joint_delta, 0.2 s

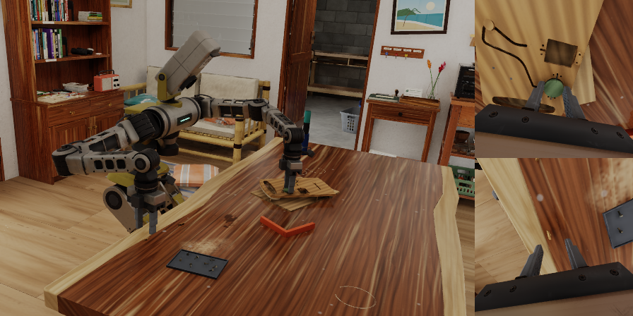R joints 125 109 -115 111 -97 102 -76, 272 -512 54, -1 -1 -100, 98 -18 0, 44. L joints 97 5 -106 54 -75 82 82, 557 33 48, 0 0 -100, 58 -81 1, 37. Torso joints 266. Base. Camera 933 -1491 669, -35 88 -31, 92 38 6

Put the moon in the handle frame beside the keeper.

L497500499500498497500463 B500500500
